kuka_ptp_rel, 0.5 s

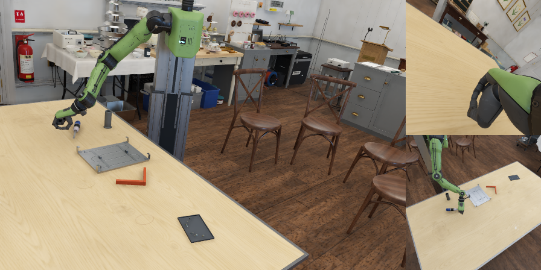R joints -14 44 68 -65 99, 243 -629 811, -11 -12 -99, -7 -99 13, 0, tips 18 39 106, 20 51 108, 7 44 65, -10 42 57. Torso joints 847. Base. Camera 2076 -432 1657, -87 27 -40, 23 96 15

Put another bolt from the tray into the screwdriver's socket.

PTP_REL {A1 3.57, A2 -1.24, A3 1.41, A4 -1.02, A5 -5.15}
SET_base({forward -2.1, left 0.0, turn_left -0.20})
